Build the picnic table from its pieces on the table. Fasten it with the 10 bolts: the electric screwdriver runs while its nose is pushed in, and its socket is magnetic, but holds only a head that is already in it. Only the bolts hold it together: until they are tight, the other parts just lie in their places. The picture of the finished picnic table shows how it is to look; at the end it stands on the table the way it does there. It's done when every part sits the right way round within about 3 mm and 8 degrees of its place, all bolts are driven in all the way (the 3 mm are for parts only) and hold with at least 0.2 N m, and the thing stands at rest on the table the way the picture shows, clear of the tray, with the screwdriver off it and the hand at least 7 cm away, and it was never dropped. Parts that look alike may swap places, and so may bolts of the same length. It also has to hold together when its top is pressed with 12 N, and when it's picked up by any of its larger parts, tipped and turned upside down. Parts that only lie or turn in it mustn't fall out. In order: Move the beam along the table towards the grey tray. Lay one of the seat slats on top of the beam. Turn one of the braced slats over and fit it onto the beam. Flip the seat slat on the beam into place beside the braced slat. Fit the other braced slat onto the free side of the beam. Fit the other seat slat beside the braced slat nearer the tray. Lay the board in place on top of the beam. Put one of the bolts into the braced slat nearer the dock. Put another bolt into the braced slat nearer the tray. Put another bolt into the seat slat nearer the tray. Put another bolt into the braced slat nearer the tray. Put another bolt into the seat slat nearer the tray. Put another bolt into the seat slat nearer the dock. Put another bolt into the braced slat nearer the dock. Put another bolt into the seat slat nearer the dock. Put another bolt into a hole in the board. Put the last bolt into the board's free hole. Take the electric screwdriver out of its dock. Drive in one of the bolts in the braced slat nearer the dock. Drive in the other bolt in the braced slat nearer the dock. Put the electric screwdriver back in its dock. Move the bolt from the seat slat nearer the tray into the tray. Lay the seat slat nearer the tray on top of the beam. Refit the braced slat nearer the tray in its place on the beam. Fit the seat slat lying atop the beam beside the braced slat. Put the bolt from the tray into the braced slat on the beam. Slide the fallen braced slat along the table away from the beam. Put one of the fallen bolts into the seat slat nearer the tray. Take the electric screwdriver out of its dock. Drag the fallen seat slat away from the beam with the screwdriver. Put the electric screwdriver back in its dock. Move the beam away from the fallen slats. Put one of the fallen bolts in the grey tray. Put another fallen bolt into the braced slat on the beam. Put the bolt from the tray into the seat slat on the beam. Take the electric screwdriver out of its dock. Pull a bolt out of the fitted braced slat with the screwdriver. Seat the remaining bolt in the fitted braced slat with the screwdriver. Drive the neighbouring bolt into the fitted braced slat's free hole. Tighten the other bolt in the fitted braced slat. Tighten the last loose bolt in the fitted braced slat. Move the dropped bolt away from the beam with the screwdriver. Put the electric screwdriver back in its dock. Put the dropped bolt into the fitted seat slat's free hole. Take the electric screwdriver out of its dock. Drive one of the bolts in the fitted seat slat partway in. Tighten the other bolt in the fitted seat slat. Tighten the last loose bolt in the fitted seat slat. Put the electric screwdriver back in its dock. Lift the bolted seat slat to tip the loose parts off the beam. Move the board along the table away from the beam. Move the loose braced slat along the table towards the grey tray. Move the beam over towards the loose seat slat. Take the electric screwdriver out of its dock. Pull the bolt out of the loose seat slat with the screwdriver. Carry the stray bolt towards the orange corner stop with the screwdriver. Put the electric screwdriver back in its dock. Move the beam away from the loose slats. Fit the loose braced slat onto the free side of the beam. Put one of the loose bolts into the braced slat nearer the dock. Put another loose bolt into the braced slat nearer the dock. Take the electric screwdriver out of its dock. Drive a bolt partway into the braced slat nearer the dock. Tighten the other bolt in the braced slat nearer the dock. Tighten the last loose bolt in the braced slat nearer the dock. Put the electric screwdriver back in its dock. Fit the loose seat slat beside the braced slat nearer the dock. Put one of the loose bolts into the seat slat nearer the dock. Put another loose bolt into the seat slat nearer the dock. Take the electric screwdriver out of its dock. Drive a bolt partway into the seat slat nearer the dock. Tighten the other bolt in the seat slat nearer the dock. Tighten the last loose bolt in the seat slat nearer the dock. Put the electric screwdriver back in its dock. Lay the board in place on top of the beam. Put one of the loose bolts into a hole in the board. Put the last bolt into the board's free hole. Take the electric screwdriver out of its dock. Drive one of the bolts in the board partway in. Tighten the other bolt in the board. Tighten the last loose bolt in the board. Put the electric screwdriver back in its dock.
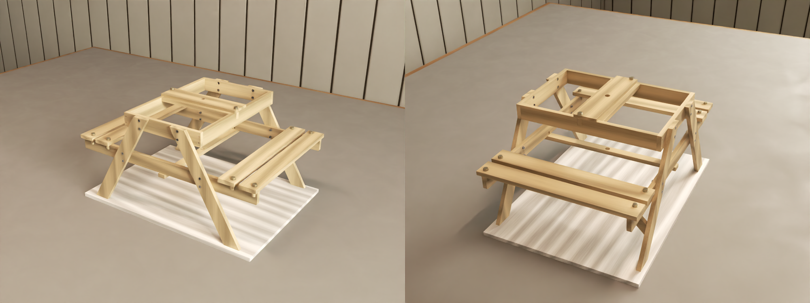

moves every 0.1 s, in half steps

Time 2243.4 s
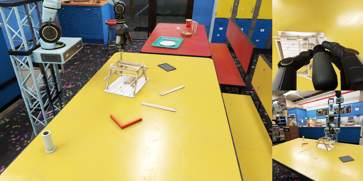C530 R472618627501600504540496592024t500479675i530519677m500527678r470607671e394463617

hold
hold
hold
hold
hold
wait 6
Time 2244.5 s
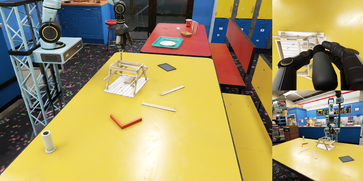C530 R472618627501600504540496592024t500479675i530519677m500527678r470607671e394463617

hold
hold
hold
hold
hold
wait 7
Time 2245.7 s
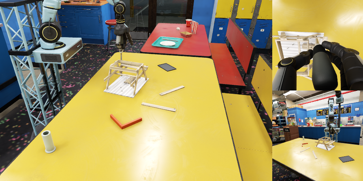C530 R472618627501600504540496592024t500479675i530519677m500527678r470607671e394463617

Rt500525489
hold
hold
hold
hold
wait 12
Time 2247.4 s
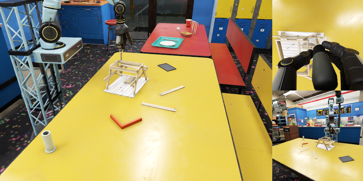C530 R472618627501600504540496592024t500479675i530519677m500527678r470607671e394463617

hold
hold
hold
hold
Rm500479493
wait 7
R497498501
hold
hold
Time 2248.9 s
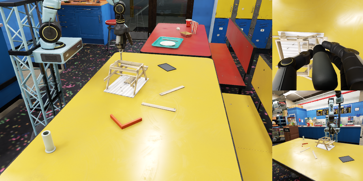C530 R472618627501600503540496592024t500479675i530519677m500527678r470607671e394463617

hold
hold
hold
hold
hold
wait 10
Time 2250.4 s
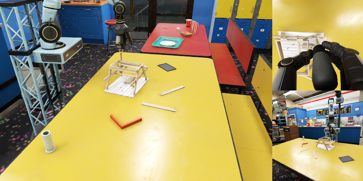C530 R472618627501600503540496592024t500479675i530519677m500527678r470607671e394463617

hold
hold
R497496501
hold
hold
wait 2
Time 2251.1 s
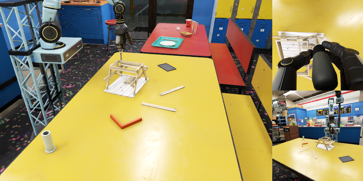C530 R471617627501600503540496592024t500479675i530519677m500527678r470607671e393462617

hold
hold
hold
hold
hold
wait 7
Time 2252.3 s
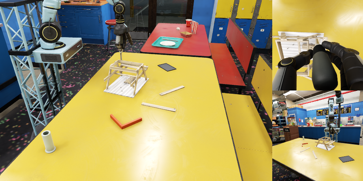C530 R471617627502600503540496592024t500479675i530519677m500527678r470607671e393462617

hold
hold
hold
hold
hold
hold
hold
hold
hold
hold
hold
Rt500524489
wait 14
R497498501
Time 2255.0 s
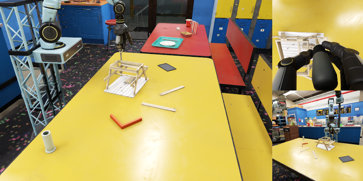C530 R471617627502600503540496592024t500479675i530519677m500527678r470607671e393462617

hold
hold
R500498500
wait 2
Ri500480491
hold
R500498500502498501500
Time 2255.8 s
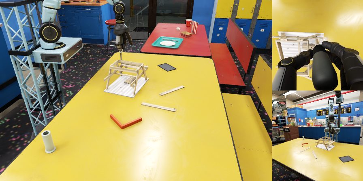C530 R471618628502600503540496592024t500479675i530519677m500527678r470607671e393462617

hold
hold
hold
hold
hold
hold
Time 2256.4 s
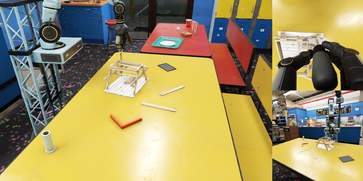C530 R471618628501600504539496592024t500479675i530519677m500527678r470607671e393462617

hold
hold
hold
hold
hold
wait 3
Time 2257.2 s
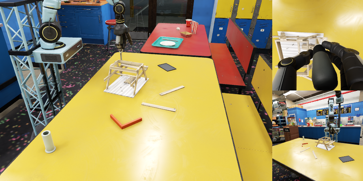C530 R471618628501600504539496592024t500479675i530519677m500527678r470607671e393462617

hold
R497498501
hold
hold
hold
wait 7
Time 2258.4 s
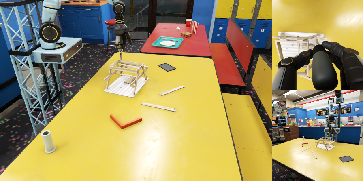C530 R471618628501600504539496592024t500479675i530519677m500527678r470607671e393462617

hold
hold
hold
hold
hold
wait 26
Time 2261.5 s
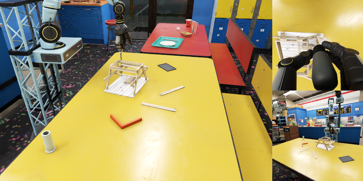C530 R471618628501600504539496592024t500479675i530519677m500527678r470607671e393462617

R498498499
hold
R498500499
hold
hold
hold
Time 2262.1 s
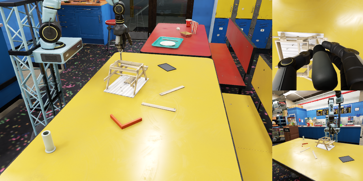C530 R471618628501600504539496592024t500479675i530519677m500527678r470607671e393462616

hold
Ri500479491
Rt500524490
hold
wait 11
R500500500
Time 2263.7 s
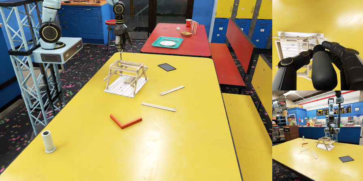C530 R471618628501600504539496592024t500479675i530519677m500527678r470607671e393462617

hold
hold
hold
hold
hold
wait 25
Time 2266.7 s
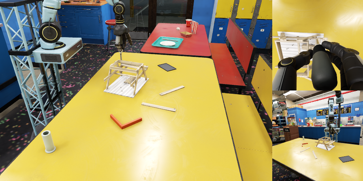C530 R471618628501600504539496592024t500479675i530519677m500527678r470607671e393463617

hold
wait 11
R502498501501500503500
R508500498503500506500
R514500496505500512500
R515500492505500512500e531512505
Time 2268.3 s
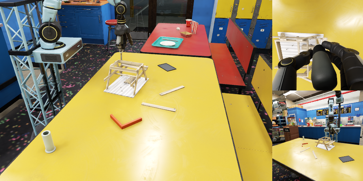C530 R472618627497600506539496592024t500479675i530519677m500527678r470607671e397464616

R515504492505500512500
R513504493505500512500
R515504490507502513500
R515504492507500513500
R514502496505500512500
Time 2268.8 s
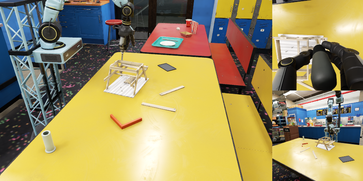C530 R476619625486598511540495592024t500479676i530519677m500527678r470607671e406467616

hold
R503498499
hold
hold
hold
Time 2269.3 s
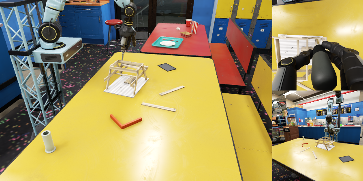C530 R477619625484598512540496591024t500479676i530519677m500527678r470607671e408468616

hold
hold
hold
hold
hold
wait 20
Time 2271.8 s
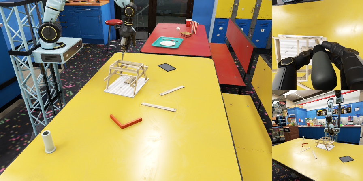C530 R477619625484598512540496591024t500479676i530519677m500527678r470607671e408468616

hold
hold
hold
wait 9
R504500497502500505500
R513502493503500511500
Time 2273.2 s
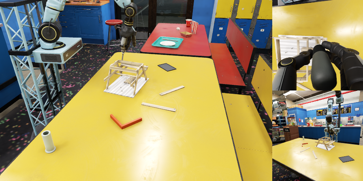C530 R478619625482597512540496591024t500479676i530519677m500527678r470607671e409469616

R518504492506500514500
R518504492508500515500
R516504491508500515500
R516504491506500514500
R515506492506500514500
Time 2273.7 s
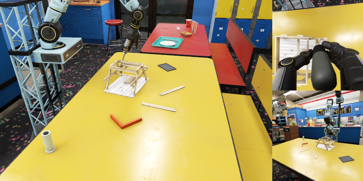C530 R482620623468593518541497591024t500479676i530519677m500527678r470607671e420475614

R517508493506500514500
R518508492508500515500
R517508493508500515500
R510506494506500510500
hold
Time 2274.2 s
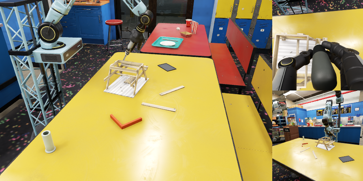C530 R486622621458588523541496591024t500479676i530519677m500527678r470607671e431482612

hold
hold
hold
hold
R500498500
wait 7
Rm500480493
hold
hold
hold
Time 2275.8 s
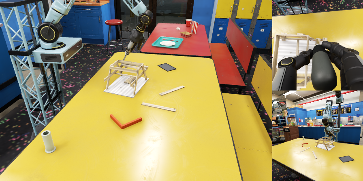C530 R486622621458588523541496591024t500479676i530519677m500527678r470607671e431482612

hold
hold
hold
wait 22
R501496498499500502500
R503494499t500524489
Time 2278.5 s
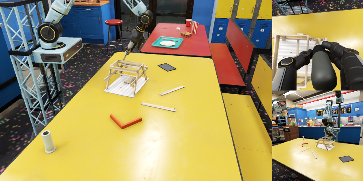C530 R486622621458588522541497591024t500479676i530519677m500527678r470607671e431482612

hold
R500494500
R500494500
R503492499
R503492499
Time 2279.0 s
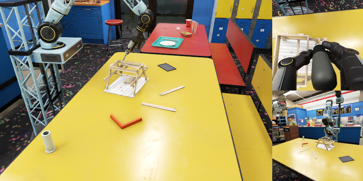C530 R486621621458588522541497591024t500479676i530519677m500527678r470607671e431482612

R504490497
R504488497
R505486498
R506484497
R504486497
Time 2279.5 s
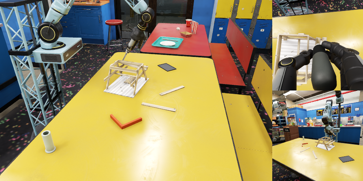C530 R488618621458588522541497591024t500479676i530519677m500527678r470607671e430481612

hold
hold
hold
hold
hold
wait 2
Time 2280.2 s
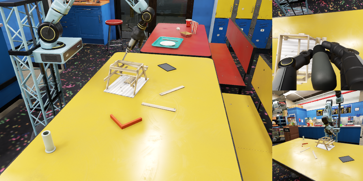C530 R488618620458588522541497591024t500479676i530519677m500527678r470607671e430481612

hold
hold
hold
hold
hold
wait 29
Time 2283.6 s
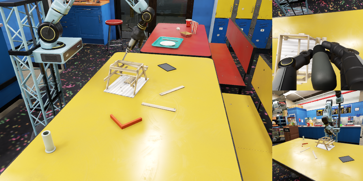C530 R488618620458588522541497591024t500479676i530519677m500527678r470607671e430481612

hold
hold
hold
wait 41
R498498499499500497500
R497500501
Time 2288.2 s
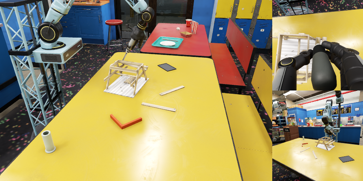C530 R487618620459588522541497591024t500479676i530519677m500527678r470607671e429481612

R494502503498500495500
R494504503498500495500
R492502502498500495500
R493502501498500495500
R495502502498500495500
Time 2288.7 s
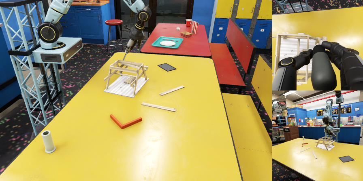C530 R486619621463591520541496591024t500479676i530519677m500527678r470607671e426479612

R495502502497500496500
R495502502497500496500
R495502502
R495502502499500497500
R495502502499500497500
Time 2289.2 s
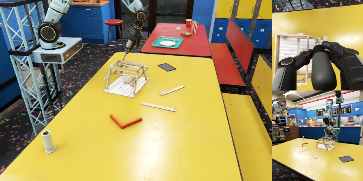C530 R484621622466592519541497591024t500479676i530519677m500527678r470607671e425477613

R496500500499500497500
R497498501
hold
hold
hold
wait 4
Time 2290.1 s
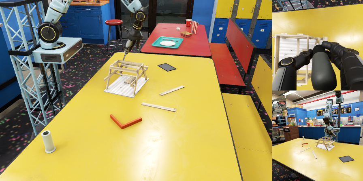C530 R484621622467592518541497591024t500479676i530519677m500527678r470607671e424477613

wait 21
Rt500525489
hold
hold
hold
hold
hold
hold
hold
hold
hold
hold
hold
R496496500498500495500
R486492504495500488500
R477488508493500483500
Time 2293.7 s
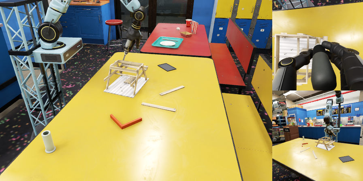C530 R483621622470594517541496591024t500479676i530519677m500527678r470607671e420475614

R476488510494500481500
R477488508494500481500
R477488508492500480500
R475490509492500480500
R475490509492500482500
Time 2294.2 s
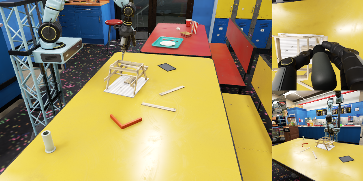C530 R477618625488599511540495591024t500479676i530519677m500527678r470607671e405467615

R476492510492500482500
R476492510494500481500
R480494508495500484500
hold
hold
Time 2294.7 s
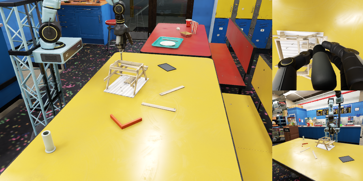C530 R472617627503600505539494592024t500479676i530519677m500527678r470607671e393462616

R500498500
hold
hold
hold
hold
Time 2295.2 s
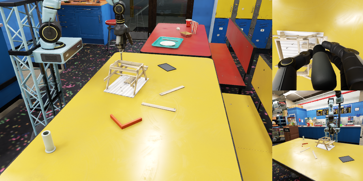C530 R472618627502600505539494592024t500479676i530519677m500527678r470607671e393462616

hold
hold
hold
hold
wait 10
R500496500
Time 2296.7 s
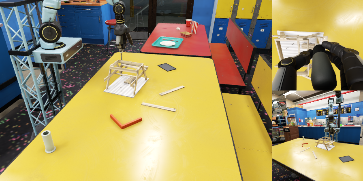C530 R472617627502600505539494592024t500479676i530519677m500527678r470607671e393462616

R500494500
R500492500
R499492497
R499492497
R500492500
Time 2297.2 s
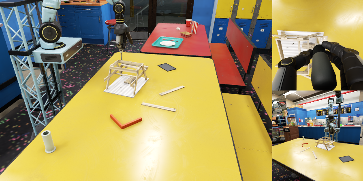C530 R472616626502600505539494592024t500479676i530519677m500527678r470607671e392462616

R500492500
R500492500
hold
hold
hold
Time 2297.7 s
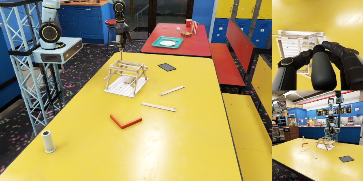C530 R472615626502600505539494592024t500479676i530519677m500527678r470607671e392462616

hold
hold
hold
hold
hold
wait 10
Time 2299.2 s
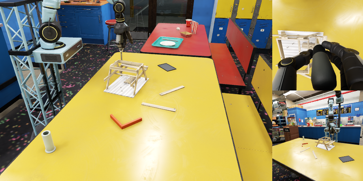C530 R472615626502600505539494592024t500479676i530519677m500527678r470607671e392462616

hold
hold
hold
hold
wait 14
Rm500480494
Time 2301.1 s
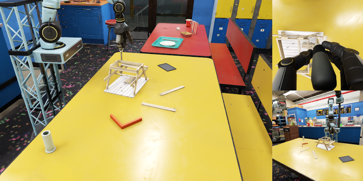C530 R472615626502600505539494592024t500479676i530519677m500527678r470607671e392462616

hold
hold
R498496499
R498492499
R497488501
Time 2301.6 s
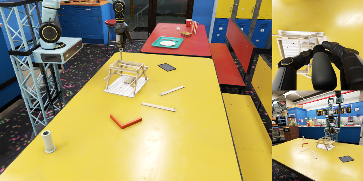C530 R472614626502600505539494592024t500479676i530519677m500527678r470607671e391462615

R491484504m500480493
R481484506
R469486504
R462490495
R458496477
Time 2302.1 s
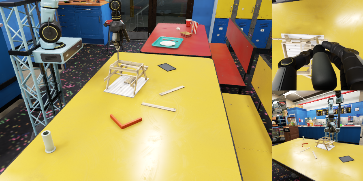C530 R466612627503600505539494592024t500479676i530519677m500527678r470607671e384460614

R457498457
R460498435
R462498423499500502500
R464498419
R466498419
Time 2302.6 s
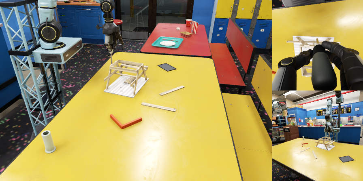C530 R455612610502600505539494592024t500479676i530519677m500527678r470607671e375458609

R466498419
R464500419
R466500420
R468502419
R475502419
